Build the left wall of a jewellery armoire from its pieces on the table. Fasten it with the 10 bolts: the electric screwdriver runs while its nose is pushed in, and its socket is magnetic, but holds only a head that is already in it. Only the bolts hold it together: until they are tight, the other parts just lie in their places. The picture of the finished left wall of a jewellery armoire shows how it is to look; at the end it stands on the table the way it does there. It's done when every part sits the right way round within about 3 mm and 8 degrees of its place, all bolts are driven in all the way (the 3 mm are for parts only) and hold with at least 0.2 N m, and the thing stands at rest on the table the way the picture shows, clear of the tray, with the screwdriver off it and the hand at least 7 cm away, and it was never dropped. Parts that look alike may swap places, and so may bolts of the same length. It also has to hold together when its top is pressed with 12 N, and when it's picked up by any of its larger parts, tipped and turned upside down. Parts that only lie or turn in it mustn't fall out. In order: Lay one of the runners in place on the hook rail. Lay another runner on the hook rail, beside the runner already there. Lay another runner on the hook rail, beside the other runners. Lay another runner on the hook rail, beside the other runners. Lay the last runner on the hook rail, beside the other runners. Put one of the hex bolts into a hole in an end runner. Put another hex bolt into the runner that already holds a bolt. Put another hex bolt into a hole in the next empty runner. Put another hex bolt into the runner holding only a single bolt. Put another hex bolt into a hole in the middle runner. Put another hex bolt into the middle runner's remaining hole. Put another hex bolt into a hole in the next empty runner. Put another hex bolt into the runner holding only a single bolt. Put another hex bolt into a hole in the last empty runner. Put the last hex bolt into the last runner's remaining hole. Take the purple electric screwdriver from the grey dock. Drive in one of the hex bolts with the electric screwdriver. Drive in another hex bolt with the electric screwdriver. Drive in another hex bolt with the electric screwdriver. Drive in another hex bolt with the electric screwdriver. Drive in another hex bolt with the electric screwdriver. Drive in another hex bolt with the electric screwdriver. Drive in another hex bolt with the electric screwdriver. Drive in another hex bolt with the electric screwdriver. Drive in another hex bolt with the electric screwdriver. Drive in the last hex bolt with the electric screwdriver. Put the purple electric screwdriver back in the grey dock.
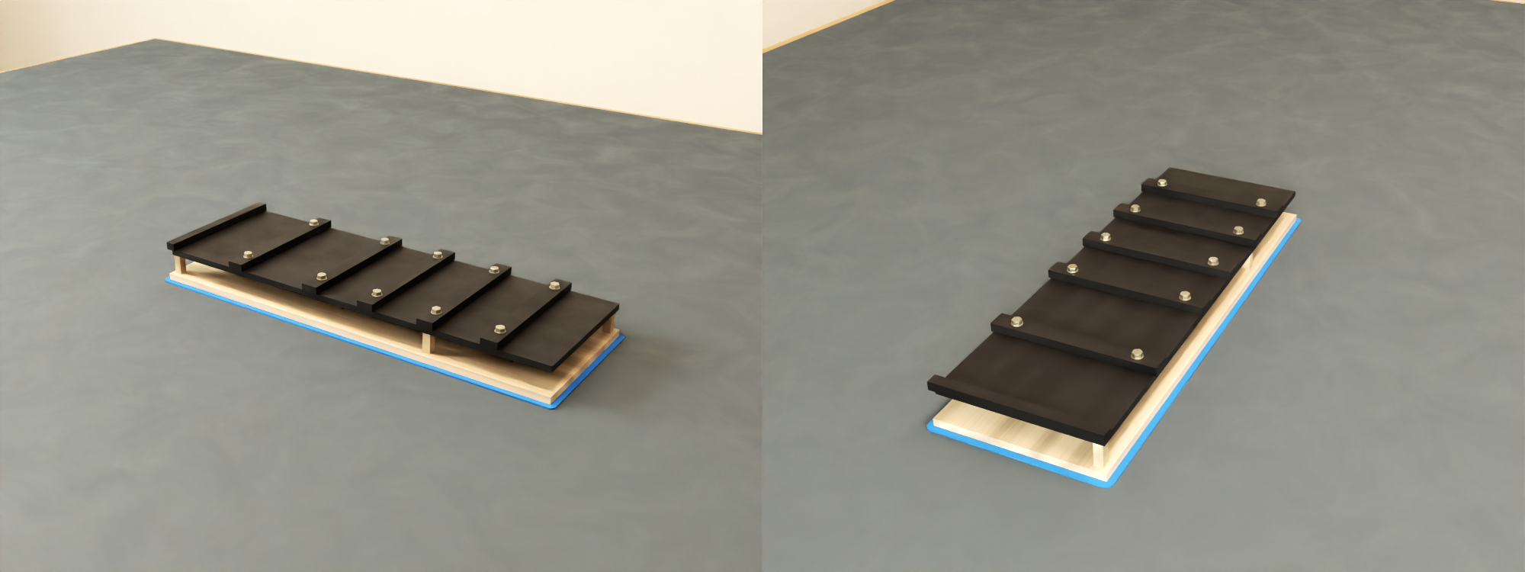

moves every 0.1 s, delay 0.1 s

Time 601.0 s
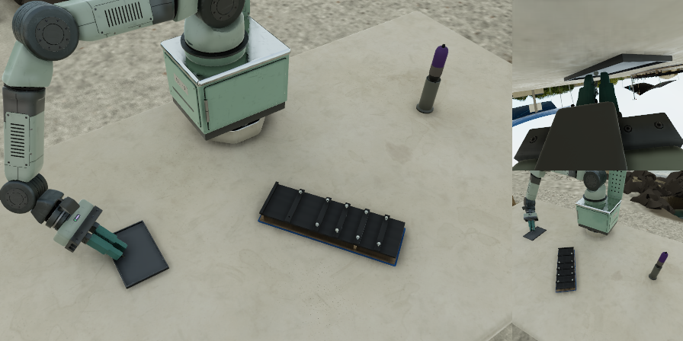C546 R425720402579555473532500595010e399620458

R500502500
R500502500500500500490
hold
hold
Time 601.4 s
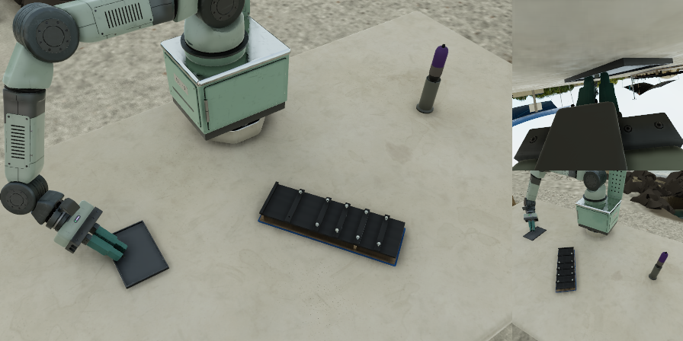C546 R425721401579555473532500595010e399620457

hold
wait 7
R502499501
R504492501
R510483502501499502500
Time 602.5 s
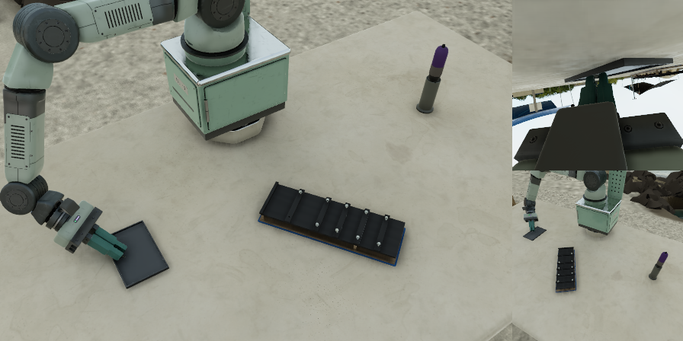C546 R425721402579555473532500595006e399620458

R520476505502498505500
R531475507503498510500
R538478509505498514500
R541483510506497516500e531449491
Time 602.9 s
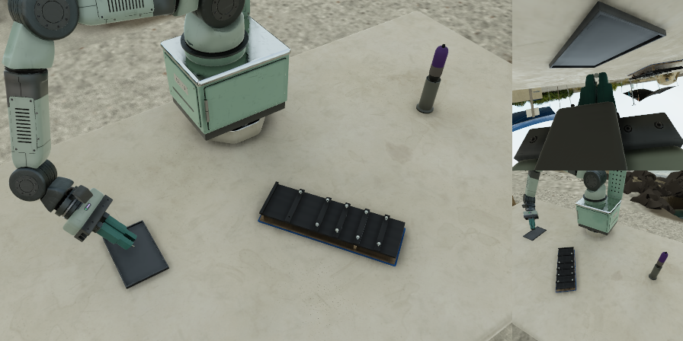C546 R435711404573564477530500595006e406600456

R543485511506496518500
R541488511505496518500
R543489511505497518500
R543491511505497518500
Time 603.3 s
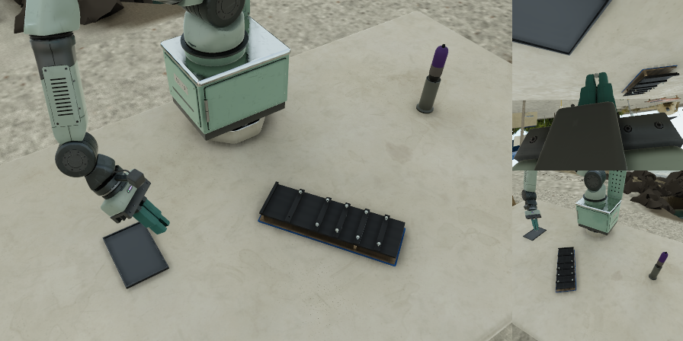C546 R451706408558580484526500597006e418585452

R544493510505497518500
R546495510505496519500
R546497511504496519500
R544497511504497518500e584483493
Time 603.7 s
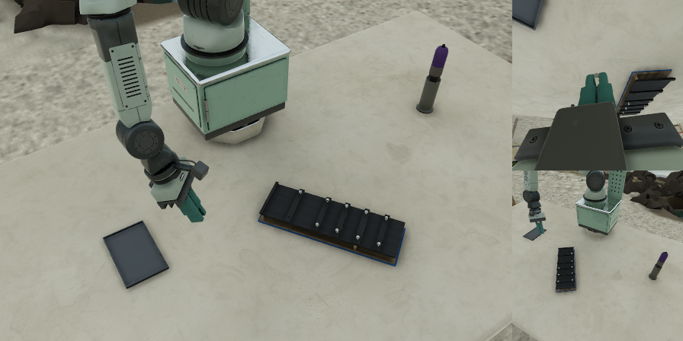C546 R469703412535593493522499598006e444572446

R543499511504497517500
R541500510503497516500e586495504
R542500510503497517500e588500512
R541500509503497517500e585505519
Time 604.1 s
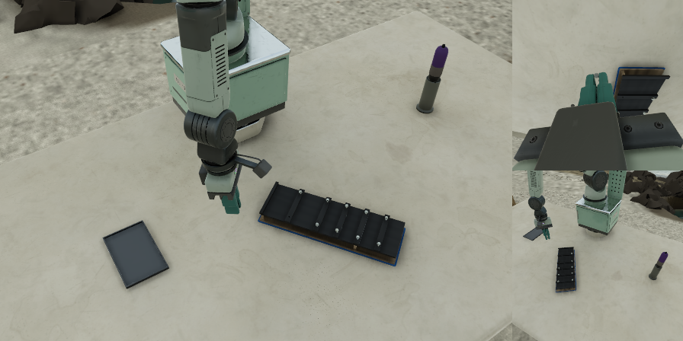C546 R487702417511599499517499598006e480567445

R543501508503497518500e585512525
R544504509502497518500
R540507509502497518500
R535509509502497519500
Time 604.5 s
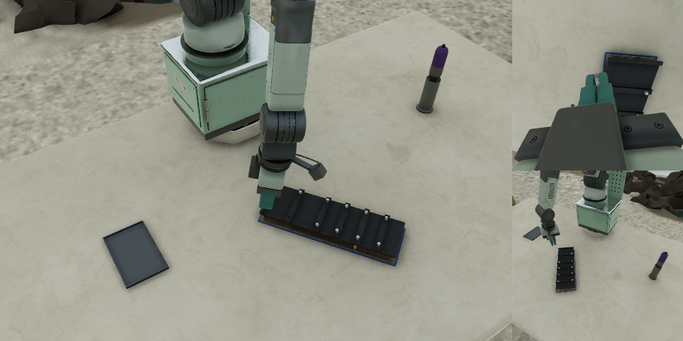C546 R504703420485599503513499599006e515571454

R526511507502497516500
R518513505501498513500
R508510502500499508500
hold
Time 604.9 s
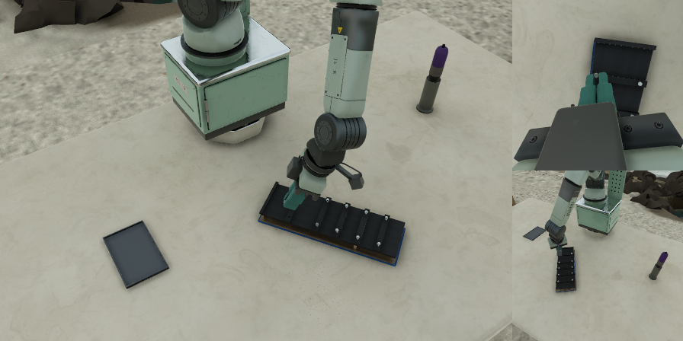C546 R515707423462592504510500600006e538584465

hold
R500500500
hold
hold
R501503498
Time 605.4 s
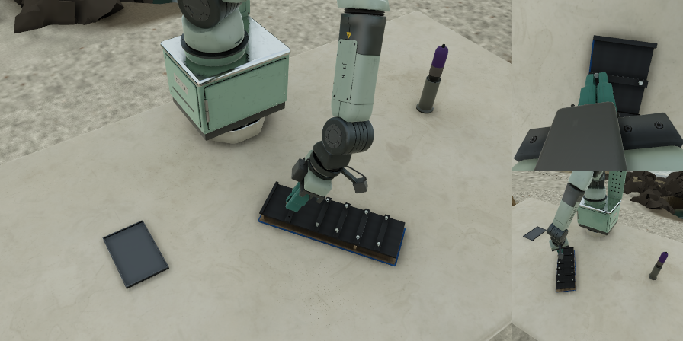C546 R516708424459591504509500600006e540586466

R503506496
R504508496501500500500
R503509498
R502509499
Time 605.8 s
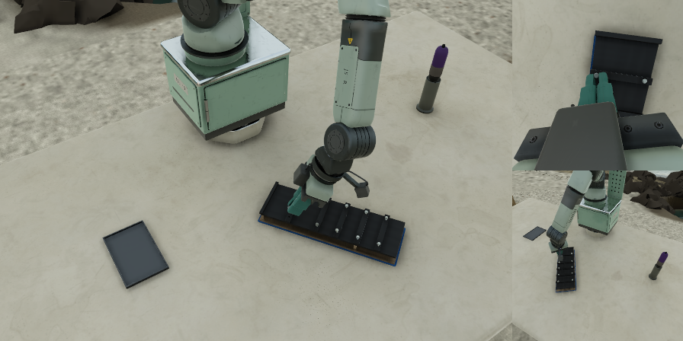C546 R517711422459591504509499600006e541589465

R502508500
R501507500
R500506500
R500504500
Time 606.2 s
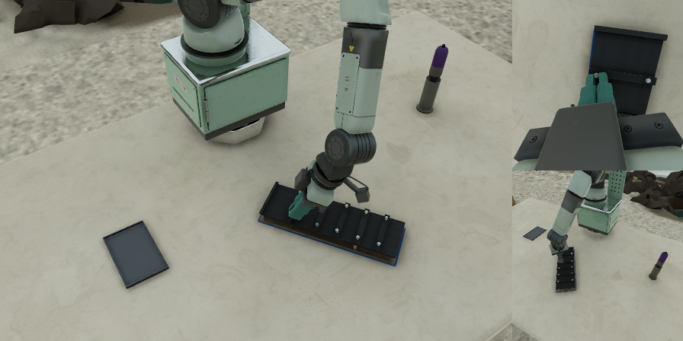C546 R518714422459591505509499600006e541592464

R500502500
R500501501
R500502501
hold
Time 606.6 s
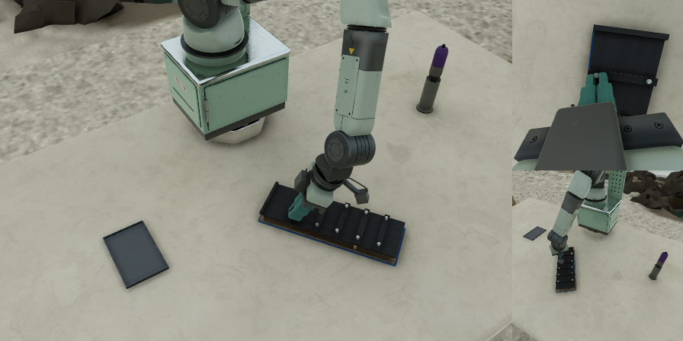C546 R518715422459591505509499600006e542592464

R500501499
R500501500
R500502500
hold
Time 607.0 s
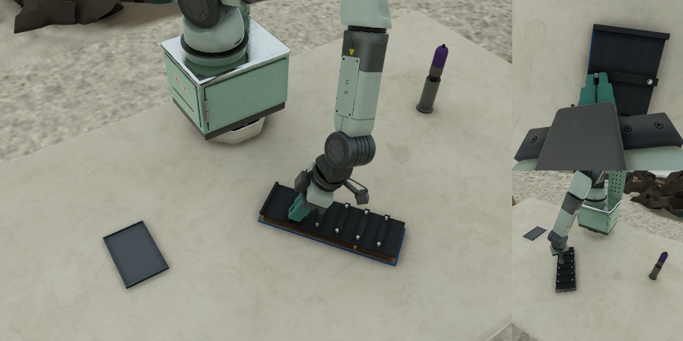C546 R518715422459591504509499600006e542593463

hold
hold
hold
hold
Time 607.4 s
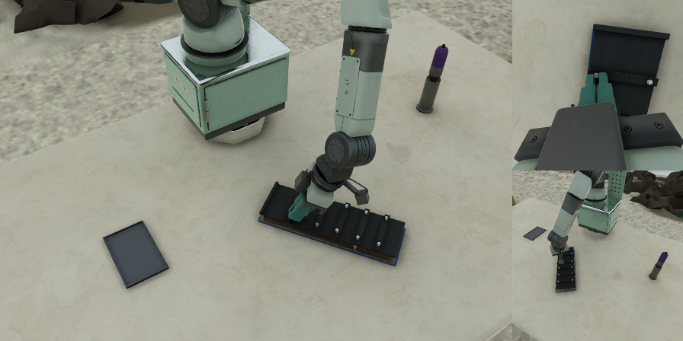C546 R518715422459591505509499600006e542593464

R500501500
R500499500
hold
R500500500
